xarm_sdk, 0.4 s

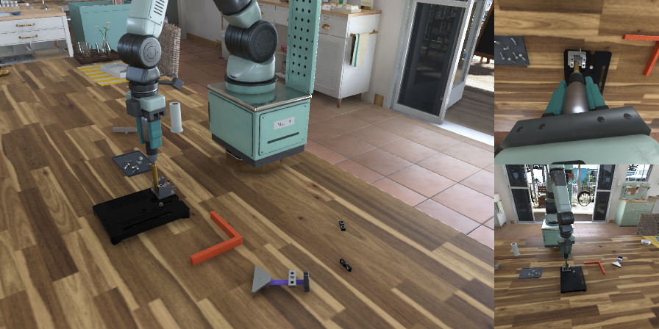R 367 47 185, 0 1 -100, -21 98 1, 34. Camera 706 935 613, -51 -71 -47, -81 58 1
arm.set_servo_cartesian([367.0, 47.4, 185.3, 179.5, 0.1, -168.0])
arm.set_gripper_position(309)

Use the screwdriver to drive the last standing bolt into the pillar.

arm.set_servo_cartesian([370.1, 52.6, 219.8, 179.9, 0.5, -167.1])
arm.set_gripper_position(0)
